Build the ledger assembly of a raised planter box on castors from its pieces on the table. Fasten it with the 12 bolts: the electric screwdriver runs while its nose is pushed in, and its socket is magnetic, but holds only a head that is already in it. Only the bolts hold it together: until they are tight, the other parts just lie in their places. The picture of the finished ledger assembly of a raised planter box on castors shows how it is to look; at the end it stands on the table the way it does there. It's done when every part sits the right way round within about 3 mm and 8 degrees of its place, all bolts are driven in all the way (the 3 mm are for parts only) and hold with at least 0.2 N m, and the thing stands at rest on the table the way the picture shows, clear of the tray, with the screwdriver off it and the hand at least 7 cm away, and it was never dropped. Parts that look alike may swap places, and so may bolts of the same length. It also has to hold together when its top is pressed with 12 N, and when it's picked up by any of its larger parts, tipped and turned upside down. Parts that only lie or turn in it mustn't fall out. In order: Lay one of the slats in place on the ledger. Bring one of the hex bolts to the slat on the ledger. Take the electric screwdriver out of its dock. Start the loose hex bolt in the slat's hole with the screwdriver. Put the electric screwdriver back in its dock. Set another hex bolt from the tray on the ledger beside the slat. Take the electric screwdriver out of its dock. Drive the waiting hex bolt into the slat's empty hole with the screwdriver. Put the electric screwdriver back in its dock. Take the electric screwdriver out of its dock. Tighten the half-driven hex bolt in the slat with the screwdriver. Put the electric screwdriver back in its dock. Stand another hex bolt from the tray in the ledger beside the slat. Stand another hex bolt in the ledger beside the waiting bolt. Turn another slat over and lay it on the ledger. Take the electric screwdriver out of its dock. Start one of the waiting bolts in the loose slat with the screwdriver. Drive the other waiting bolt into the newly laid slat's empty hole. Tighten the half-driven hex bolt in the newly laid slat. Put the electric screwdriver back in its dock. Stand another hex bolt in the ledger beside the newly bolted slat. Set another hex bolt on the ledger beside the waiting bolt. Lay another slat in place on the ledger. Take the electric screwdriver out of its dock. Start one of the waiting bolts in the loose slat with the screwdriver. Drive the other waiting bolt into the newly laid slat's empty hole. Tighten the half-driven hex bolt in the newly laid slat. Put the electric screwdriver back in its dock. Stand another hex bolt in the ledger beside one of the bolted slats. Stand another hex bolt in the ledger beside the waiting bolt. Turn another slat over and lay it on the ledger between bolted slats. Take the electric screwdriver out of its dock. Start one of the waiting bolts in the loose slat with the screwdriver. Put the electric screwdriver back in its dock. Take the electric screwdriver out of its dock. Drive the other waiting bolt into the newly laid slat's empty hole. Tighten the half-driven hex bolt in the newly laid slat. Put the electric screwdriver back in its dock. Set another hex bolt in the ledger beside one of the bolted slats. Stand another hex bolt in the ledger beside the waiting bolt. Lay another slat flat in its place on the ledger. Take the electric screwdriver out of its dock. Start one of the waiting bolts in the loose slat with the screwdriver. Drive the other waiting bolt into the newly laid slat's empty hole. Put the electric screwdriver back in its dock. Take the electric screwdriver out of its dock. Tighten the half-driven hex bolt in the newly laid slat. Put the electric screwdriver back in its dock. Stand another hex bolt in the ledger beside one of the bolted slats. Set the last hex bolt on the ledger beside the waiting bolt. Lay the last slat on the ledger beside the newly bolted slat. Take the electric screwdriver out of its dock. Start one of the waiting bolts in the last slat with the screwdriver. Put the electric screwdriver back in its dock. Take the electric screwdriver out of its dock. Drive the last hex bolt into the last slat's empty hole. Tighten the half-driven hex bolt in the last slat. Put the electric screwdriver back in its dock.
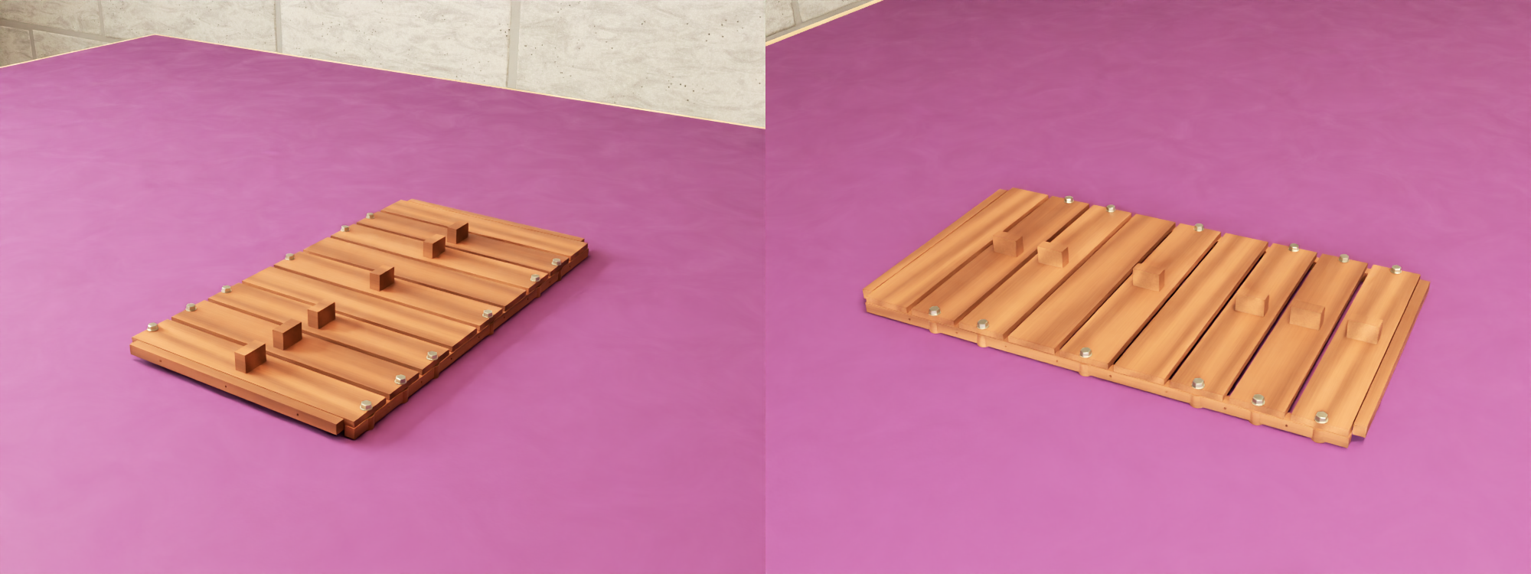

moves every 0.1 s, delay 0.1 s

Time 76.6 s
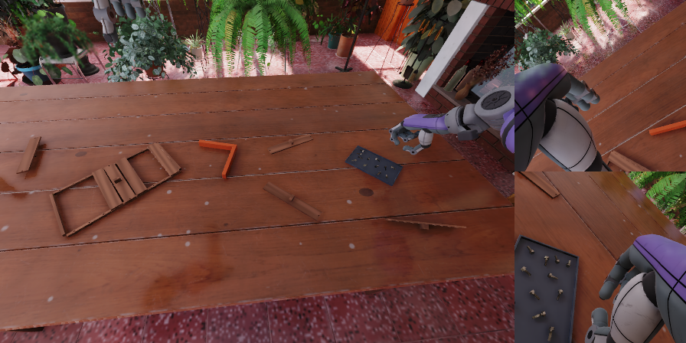C550 R611601367498600503449496586004t517533606i518561608m507543574r490540566e616538275 L454516345500600500509500400096t515512623i521394624m504394625r487393622e412520289 E495550

R482520492502490502500
R487517495502493502500
R492511497501495501500
R496505498
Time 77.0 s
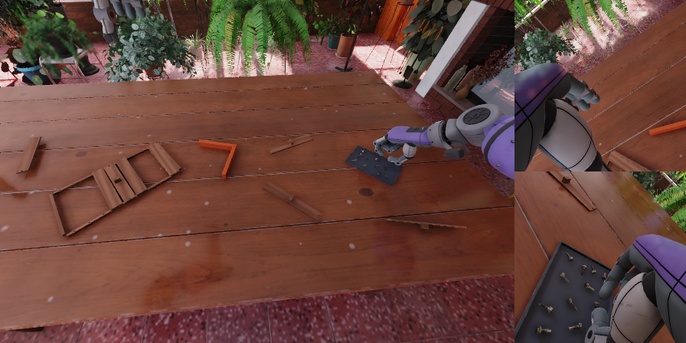C550 R601610363495600507434492575004t517533606i518561608m507543574r490540566e615543274 L454516345500600500509500400096t515512623i521394624m504394625r487393622e412520289 E495550

hold
hold
hold
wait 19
R499501499
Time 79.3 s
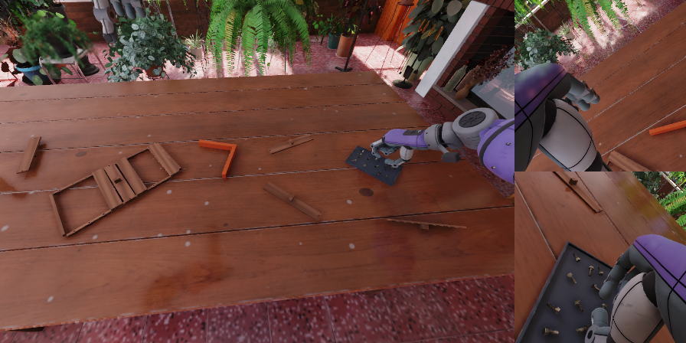C550 R600611363494600507433491573004t517533606i518561608m507543574r490540566e615543274 L454516345500600500509500400096t515512623i521394624m504394625r487393622e412520289 E495550

R497503498
R496503497500501500500e502497498
R496503497
R497503497
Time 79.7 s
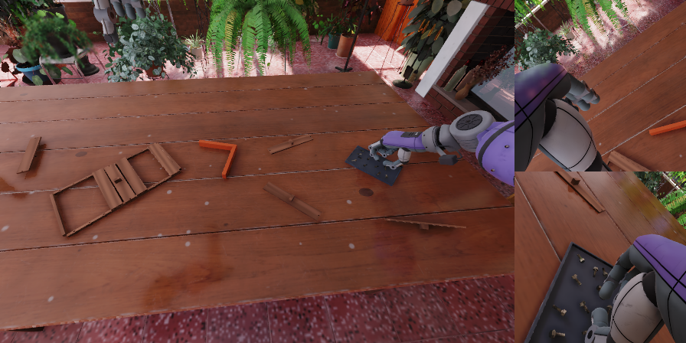C550 R598612362494600507433491574004t517533606i518561608m507543574r490540566e615543274 L454517345500600500509500400096t515512623i521394624m504394625r487393622e412521289 E495550

R497504496
R498504497
R499505498
R499505500
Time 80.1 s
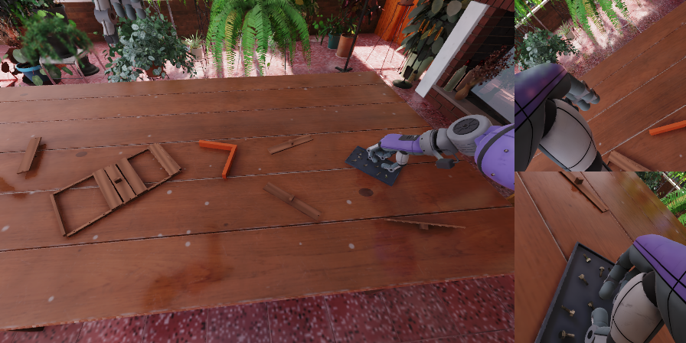C550 R598614361494600507433491574004t517533606i518561608m507543574r490540566e616543273 L454517345500600500509500400096t515512623i521394624m504394625r487393622e412521289 E495550

R500505500
R500506500500501500500
R500505500
R499503500
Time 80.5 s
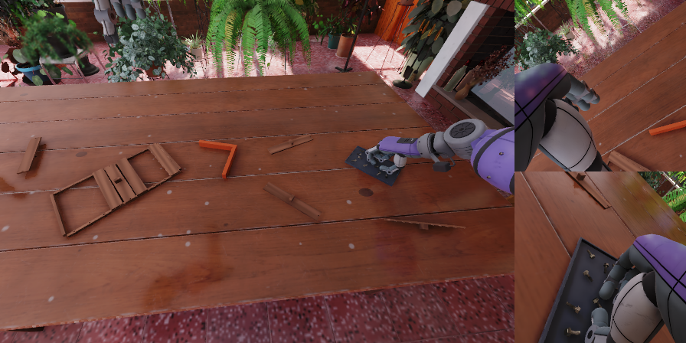C550 R597616361494600507434491575004t517533606i518561608m507543574r490540566e615545273 L454517345500600500509500400096t515512623i521394624m504394625r487393622e412521289 E495550

R500500500
Rt500499501
hold
hold
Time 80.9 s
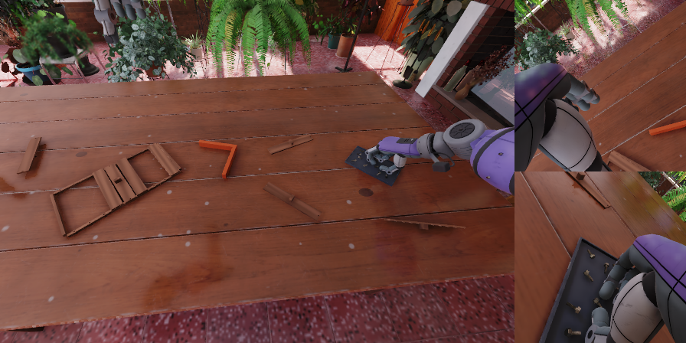C550 R597616360494600507434491575004t517533606i518561608m507543574r490540566e615545273 L454517345500600500509500400096t515512623i521394624m504394625r487393622e412521289 E495550

R500500500
Rt501499501
R500501500t500502501i500497500
R500503500t500502499i500497498r500500499
R499505500500499500500t500504499i501496498m500500497r500500497
R499505500t501504499i501496498
Rm500500497r500500497
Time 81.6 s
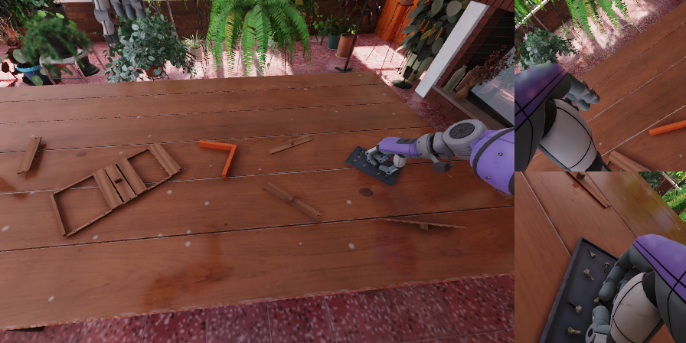C550 R597617361495600507434491574001t517535605i518559607m507543573r490540565e615545273 L454517345500600500509500400096t515512623i521394624m504394625r487393622e412521289 E495550

Rm500500497r500500497
Rt500501500i500498499m500500497r500500497
Ri500498500m500500497r500500497
Rt500501501m500500497r500501497
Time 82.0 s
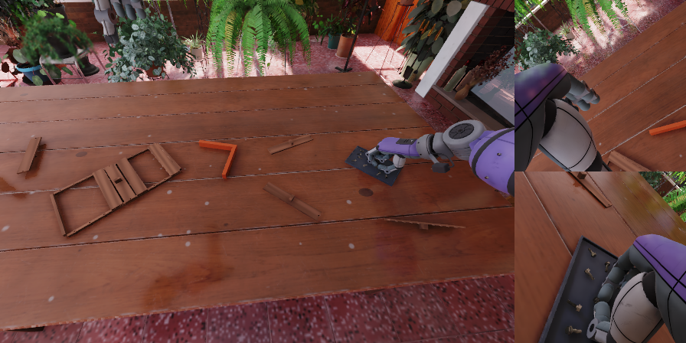C550 R598617361495600507433491574000t518539604i519556606m507543569r490540562e615545273 L454517345500600500509500400096t515512623i521394624m504394625r487393622e412521289 E495550

Rt500501501i500499500m500500497
Rt500502501i500499500m500500497r500501498
Rt500502500i500498500m500501498r500501498
Rm500501498
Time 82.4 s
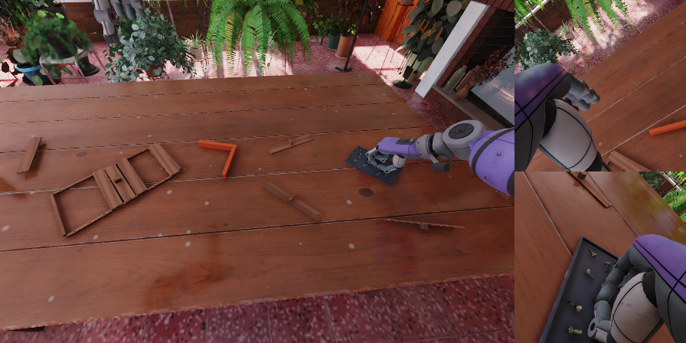C550 R597617361495600507433491574000t518540604i519554606m507543565r490541558e615545273 L454517345500600500509500400096t515512623i521394624m504394625r487393622e412521289 E495550

Rr500501499
Rt500502500i500497499m500501499r500501499
R500502499
R500501499
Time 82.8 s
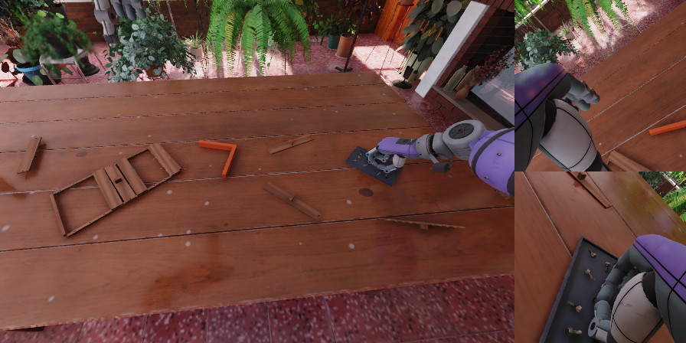C550 R597617361494600507433491574000t518540604i519554606m507544563r490542556e615545273 L454517345500600500509500400096t515512623i521394624m504394625r487393622e412521289 E495550

hold
R500500500
R500499500
Rt501503499
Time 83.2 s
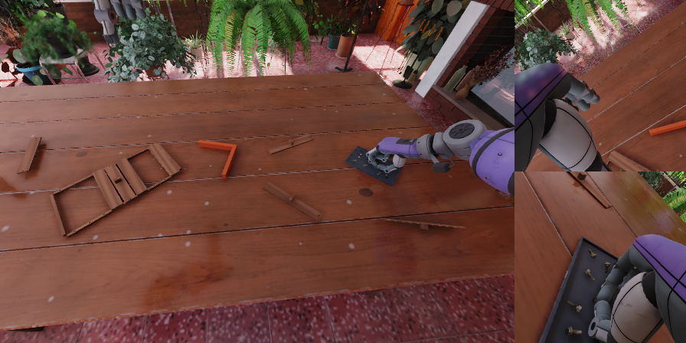C550 R597617361494600507433491574000t518540605i519554607m507545563r490543556e615545273 L454517345500600500509500400096t515512623i521394624m504394625r487393622e412521289 E495550

R500498500
R500498500
R500497500t500502500
R500495500t500502499m500500501r500500501
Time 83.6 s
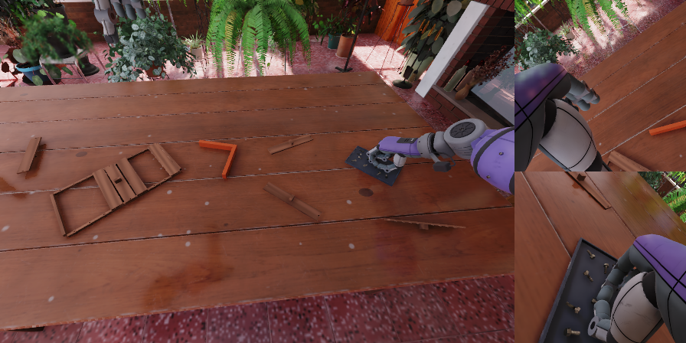C550 R597616360494600507433491574000t518541605i519554607m507545563r490543556e615545273 L454517345500600500509500400096t515512623i521394624m504394625r487393622e412521289 E495550

R500493500t500503499i501496499
R500492500
R500492500i501496498m500500499r500500499
R500492501t500504498
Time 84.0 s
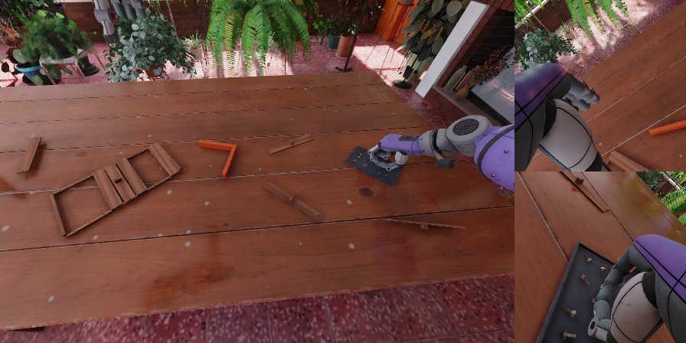C550 R597614360495600507433491574000t518541605i519553607m507545563r490543557e616543272 L454517345500600500509500400096t515512623i521394624m504394625r487393622e412521289 E495550

hold
hold
R500500500
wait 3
R500499500
R498492503500502500500
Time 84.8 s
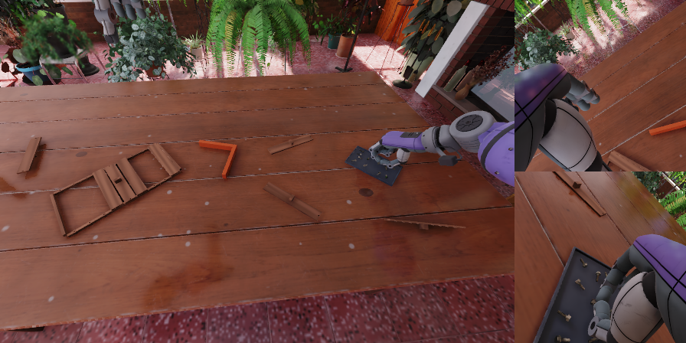C550 R597611361494600507433491574000t518541605i519553607m507545562r490543556e617543272 L454517345500600500509500400096t515512623i521394624m504394625r487393622e412521289 E495550

R495483507500503500500
R489477518500508500500
R483475529499514500500
R478474536499517500500
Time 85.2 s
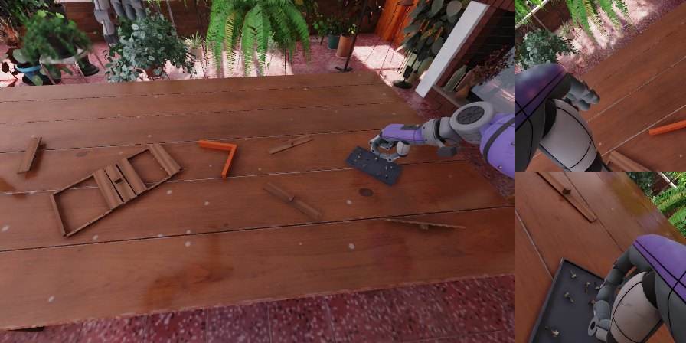C550 R595606364495600507438491578000t518541605i519553607m507545562r490543556e616540273 L454517345500600500509500400096t515512623i521394624m504394625r487393622e412521289 E495550

R476474538500517500500e484487525
R476474538500517500500
R477476536500517500500
R476482532500518500500
